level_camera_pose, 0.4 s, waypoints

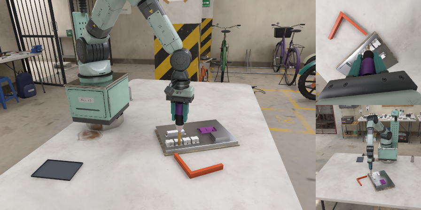R 75 362 765, -1 100 -1, -94 -1 35, 33. Camera 1271, -1 37 93, 100 2 0
R519591441499600499406499535033

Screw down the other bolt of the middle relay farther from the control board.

R519591441499600499406499535001
